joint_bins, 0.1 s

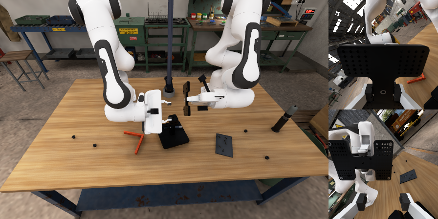R joints -26 10 42 138 100 76 77, 498 -49 287, 0 100 -1, 71 -1 -70, 56. L joints 35 -1 -18 140 103 79 -5, 489 38 348, -1 -100 0, -71 0 -70, 33. Camera 991 -105 770, -72 5 -69, 6 100 1

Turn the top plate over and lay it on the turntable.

127 127 127 129 127 128 128 179 128 127 128 129 126 126 128 0
